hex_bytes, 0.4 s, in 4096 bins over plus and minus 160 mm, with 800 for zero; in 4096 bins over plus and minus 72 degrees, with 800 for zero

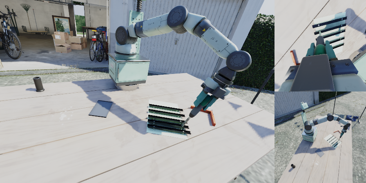R 327 291 475, -31 95 4, -94 -31 12, 34. Camera 451, 5 47 88, 99 -11 0

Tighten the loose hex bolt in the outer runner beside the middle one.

8206FD81D7227FF803FEF
